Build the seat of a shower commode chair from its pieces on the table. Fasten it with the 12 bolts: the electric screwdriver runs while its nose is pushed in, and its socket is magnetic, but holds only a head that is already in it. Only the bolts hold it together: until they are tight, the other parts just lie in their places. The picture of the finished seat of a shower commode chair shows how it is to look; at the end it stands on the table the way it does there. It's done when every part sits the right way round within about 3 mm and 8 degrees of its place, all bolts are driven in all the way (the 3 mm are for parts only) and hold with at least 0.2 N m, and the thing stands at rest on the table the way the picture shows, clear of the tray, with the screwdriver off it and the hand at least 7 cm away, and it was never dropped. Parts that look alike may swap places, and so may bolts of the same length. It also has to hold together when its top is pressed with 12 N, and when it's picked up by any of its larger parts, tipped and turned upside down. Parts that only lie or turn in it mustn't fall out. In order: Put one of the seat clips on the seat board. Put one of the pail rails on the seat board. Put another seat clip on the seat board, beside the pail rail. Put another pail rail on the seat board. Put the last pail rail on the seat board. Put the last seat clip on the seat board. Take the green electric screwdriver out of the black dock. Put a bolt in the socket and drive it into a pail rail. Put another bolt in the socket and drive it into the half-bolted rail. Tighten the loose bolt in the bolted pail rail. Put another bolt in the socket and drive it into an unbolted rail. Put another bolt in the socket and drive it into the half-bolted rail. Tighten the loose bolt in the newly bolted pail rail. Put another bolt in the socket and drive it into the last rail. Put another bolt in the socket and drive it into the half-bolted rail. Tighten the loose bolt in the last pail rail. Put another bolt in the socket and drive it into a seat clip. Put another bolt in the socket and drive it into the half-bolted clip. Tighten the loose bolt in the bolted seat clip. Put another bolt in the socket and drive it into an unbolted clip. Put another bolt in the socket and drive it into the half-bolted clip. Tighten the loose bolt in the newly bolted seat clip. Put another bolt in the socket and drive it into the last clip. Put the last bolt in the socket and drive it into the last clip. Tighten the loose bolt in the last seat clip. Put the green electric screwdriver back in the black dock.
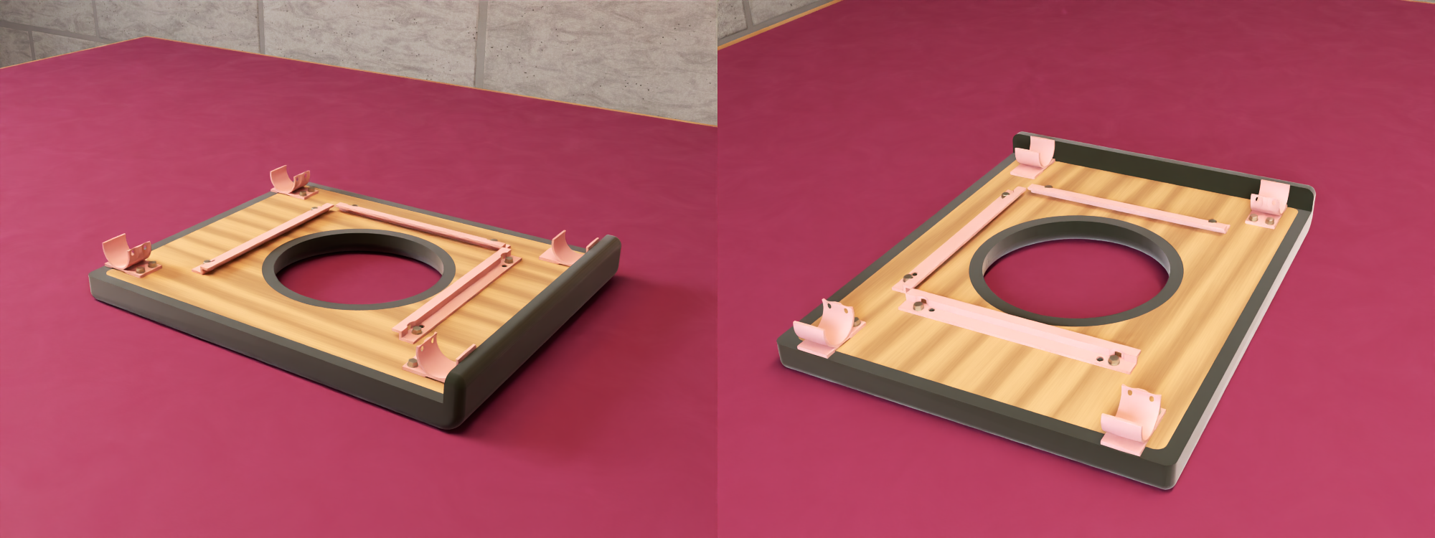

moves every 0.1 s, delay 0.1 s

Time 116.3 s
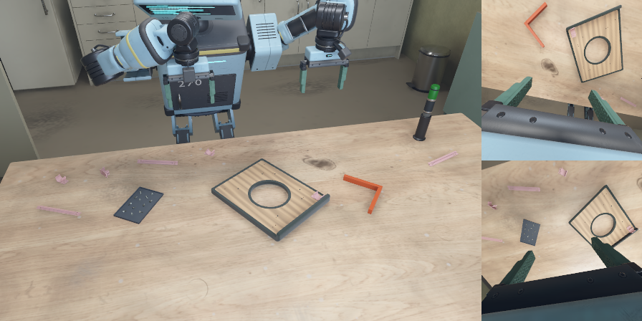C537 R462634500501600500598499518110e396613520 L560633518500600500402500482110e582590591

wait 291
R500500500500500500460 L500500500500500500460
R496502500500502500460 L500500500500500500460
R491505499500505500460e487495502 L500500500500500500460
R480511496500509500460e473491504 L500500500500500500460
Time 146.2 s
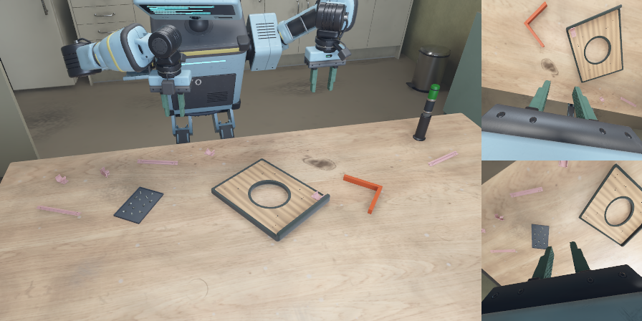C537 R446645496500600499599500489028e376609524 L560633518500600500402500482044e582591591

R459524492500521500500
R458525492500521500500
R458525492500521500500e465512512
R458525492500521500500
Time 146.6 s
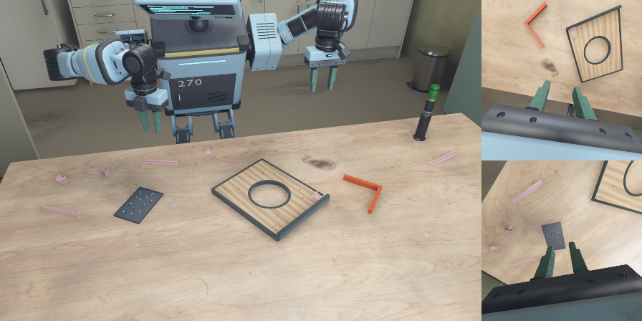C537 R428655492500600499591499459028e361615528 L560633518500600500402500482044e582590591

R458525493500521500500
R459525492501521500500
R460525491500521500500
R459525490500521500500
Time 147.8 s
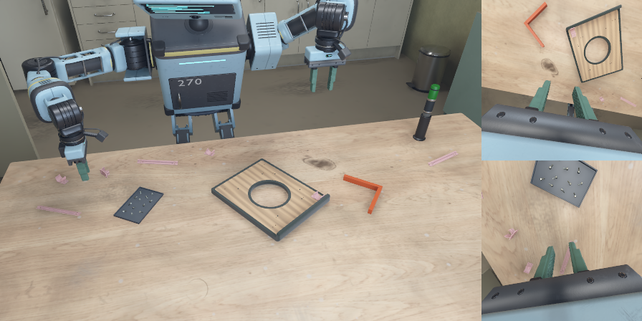C537 R373689480500600500519500402028e333632547 L560633518500600500402500482044e582590591

R458523494500521500500
R460522493500520500500
R462521492500519500500
R468522493500516500500
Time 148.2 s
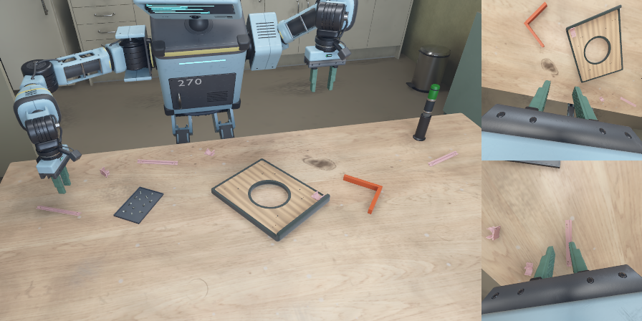C537 R356698477501600500488500401028e330635550 L560633518500600500402500482044e582590591

R478525496500511501500
R488525497499506501500
R496523498
R500518499500501500500
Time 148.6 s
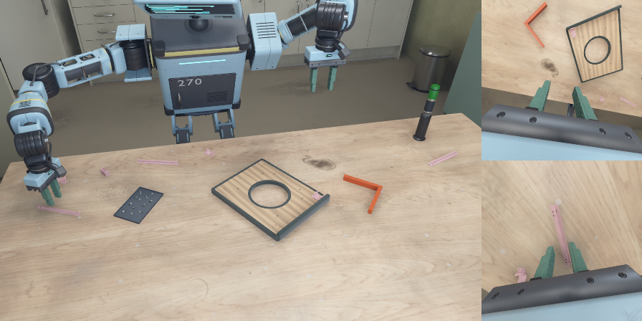C537 R350710476500600500477500403028e331639550 L560633518500600500402500482044e582590591

R501512499
R500506499
R500502500
hold
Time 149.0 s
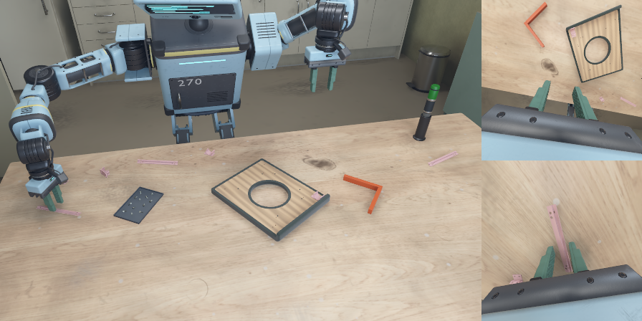C537 R350712475501600500477500403028e331640549 L560633518500600500402500482044e582590591

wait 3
L501500500
L502501500
L504502500499500500500
L506503500497500499500
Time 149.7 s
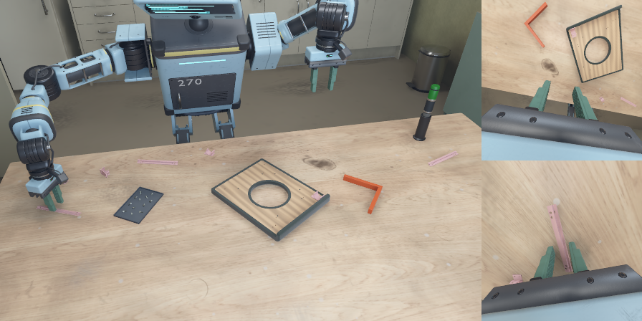C537 R350712475501600500477500403028e331640549 L560634518500600499402500482044e583590591

L509504500496499499500
L512506501496499499500
L514508500495500499500
L516509500494500499500
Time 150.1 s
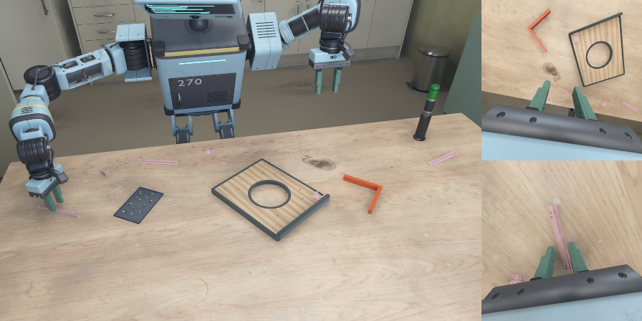C537 R350712475501600500477500403028e331640549 L565636518502600493402500481044e586593595

L517510501493500499500e509507516
Re500497500 L518512502492500499500
L518513502492501499500
L518514501491502499500
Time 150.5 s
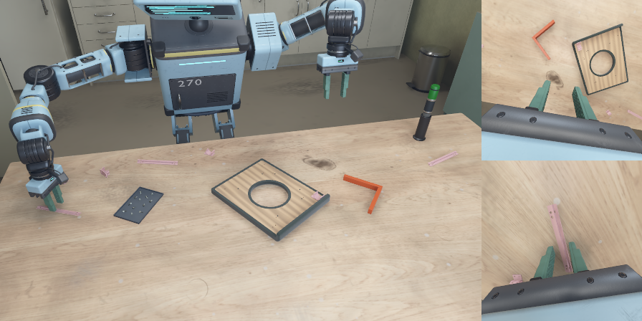C537 R350712475501600500477500403028e331639549 L573641519503598482402499482044e591597603

L518518501490502499500e513516522
L515518502489503499500
L512518502488504499500e513521524
L509519501487505500500
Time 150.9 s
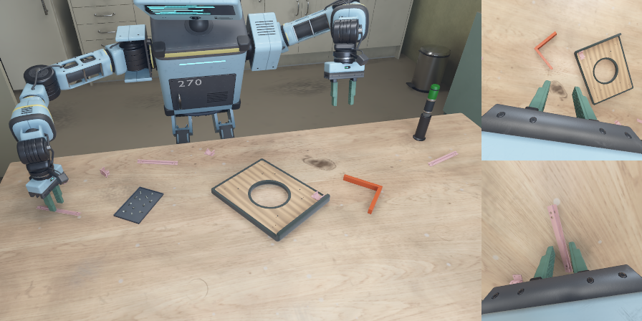C537 R350712475501600500477500403028e331640549 L579649519503594466401498486044e597605612

L504520500486505501500e512526525
L499519500485507501500
L494516498484508501500e510533524
L492512495481509501500
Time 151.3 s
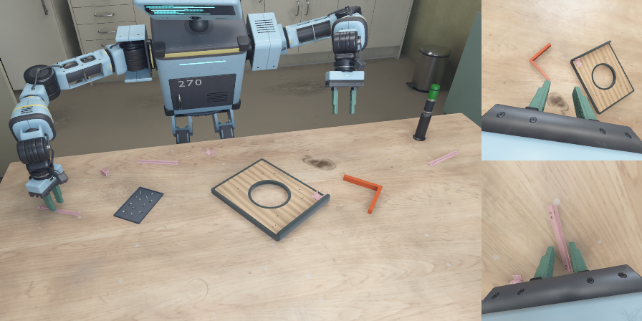C537 R350712475501600500477500403028e331640549 L579658519496582443400495499044e602618623

L492504491478509501500e506538522
L493496487475509500500
L493487484472509498500
L492481483470509497500e499549511
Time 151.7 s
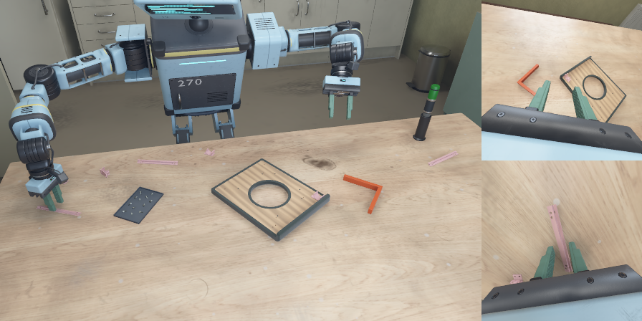C537 R350712475501600500477500403028e331639549 L576656514489559420401498512044e604635631

Re499500500 L489473482468510495500e497552505
L483468484466510494500e494553499
L476460485463510493500e490551492
L470460488463509492500
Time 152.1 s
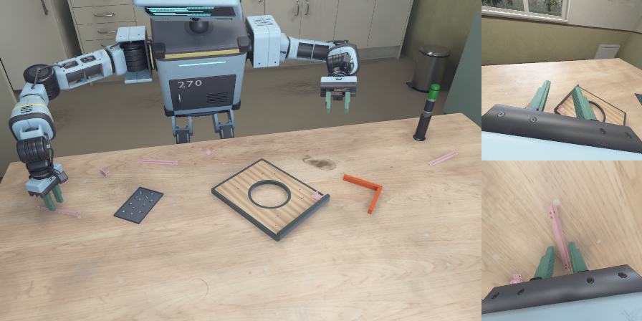C537 R350712475500600500477500403028e331639548 L569642507479515404404516524044e601656631

L465455492463508490500
L461456496464508489500e488536473
L456457501465508488500
L450459507466509487500
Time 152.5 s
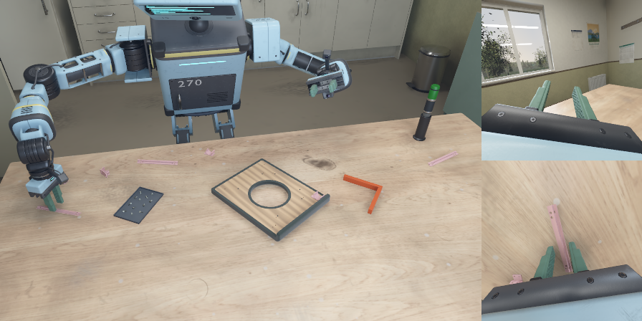C537 R350712475500600500477500403028e331639548 L552623505465469411412544519044e596672619

L442461513466510486500
L436465520466512485500e487509462
L430469527466513484500
L423475535464515483500
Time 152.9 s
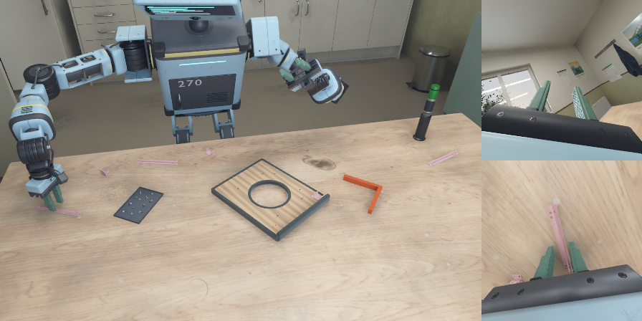C537 R350712475500600500477500403028e331639548 L520606515439440448429570501044e590678602

L423482542464515482500
L425491547465515481500e484494457
L426501551465516481500
L429511552466517480500
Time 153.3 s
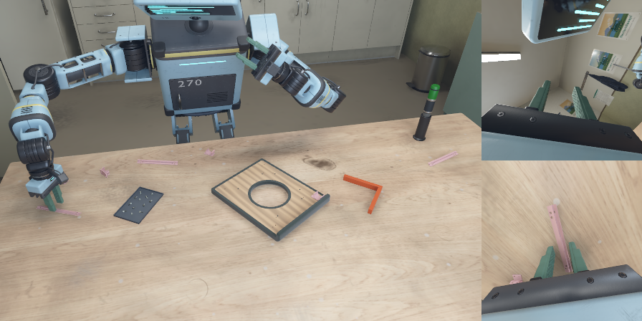C537 R350712475500600500477500403028e331639548 L488603536417445498447581474044e582676583

L435521553466517479500e482480461
L442531552466516479500
L449539549466516478500
L457546544467516477500e480472466
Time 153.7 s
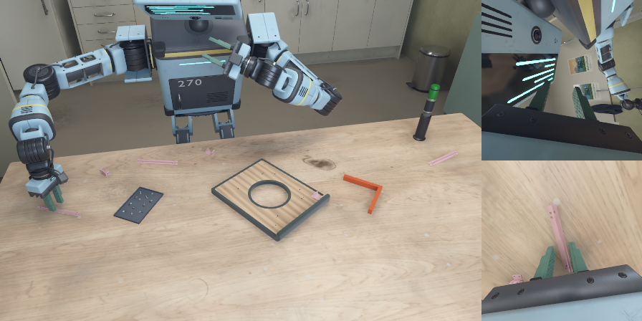C537 R350712475501600500477500403028e331639548 L465615555409477535461576448044e574667567

L466551537468516477500
L474554530469515477500
L483555522470515477500
L490555515471514478500
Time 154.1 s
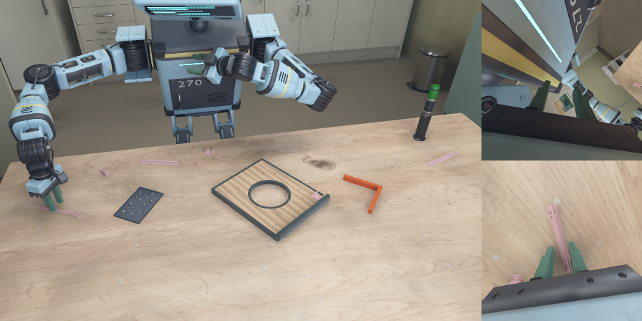C537 R350712475501600500477500403028e331639548 L453641570424534555468554422044e565655555

L496552507472513478500
L502548501473512478500
L507544495475511479500
L510540490477510480500
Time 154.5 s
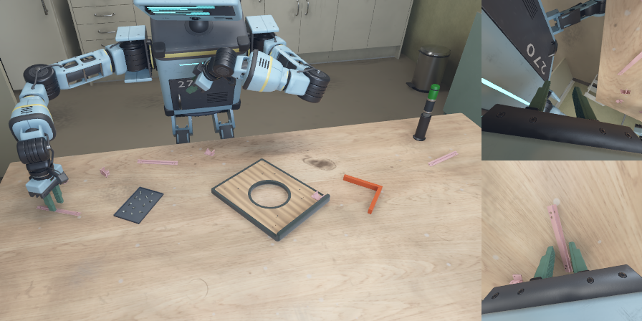C537 R350712475501600500477500403028e331639548 L454659570447570547467534412044e557642548

L512534486478509481500
L513528483479508482500
L514523482481507484500
L514518482483506485500
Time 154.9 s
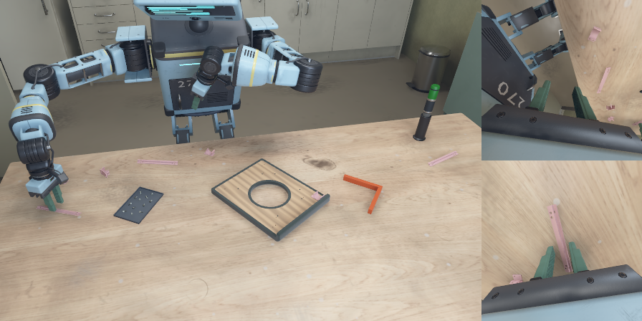C537 R350712475501600500477500403028e331639548 L459672563474593527462516409044e550632545

L514514483485505487500
L512510484487505488500
L511508485488504490500
L509505487490503492500
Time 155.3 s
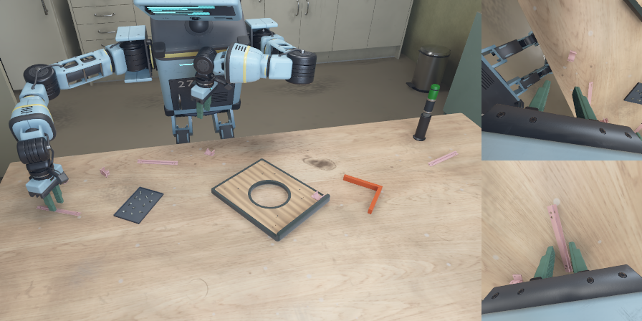C537 R350712475501600500477500403028e331639548 L465677556494600507457503410044e546625544

L507503490493502493500
L505502493495501495500
L503501495497501497500
hold
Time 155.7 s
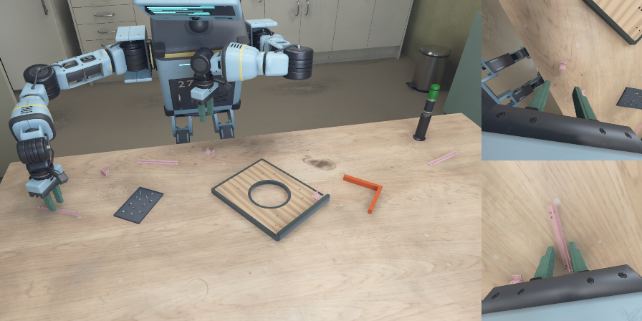C537 R350712475501600500477500403028e331639548 L467678553500600501456501410044e544622544

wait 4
L500501500
L500505501499500500500
L500510501
L500519500e501507499
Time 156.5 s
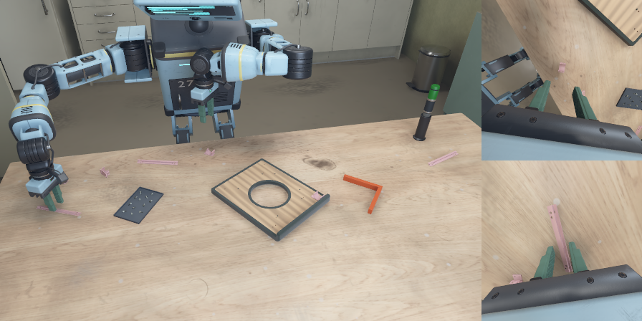C537 R350712475501600500477500403028e331639548 L467680553501600499455500410044e543623544

L501529499
L500537498
L499541499
L499540499
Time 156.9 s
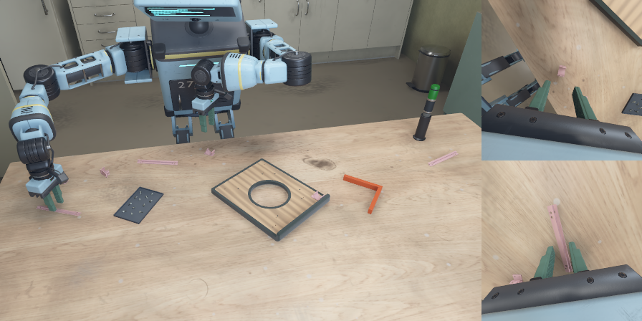C537 R350712475501600500477500403028e331639549 L467693553501600500455500410044e543631543

L500535499
L500527500
L500519501
L500512501
